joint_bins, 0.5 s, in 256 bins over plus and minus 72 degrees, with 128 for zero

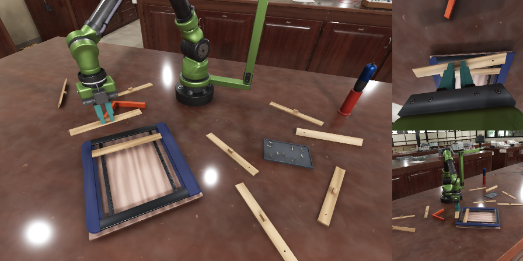R joints 29 23 5 106 -19 60 -89, 366 -176 101, -1 0 -100, -75 66 1, 17. Camera 785 231 508, -72 -20 -66, -29 96 2

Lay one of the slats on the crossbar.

117 133 128 139 132 109 157 0
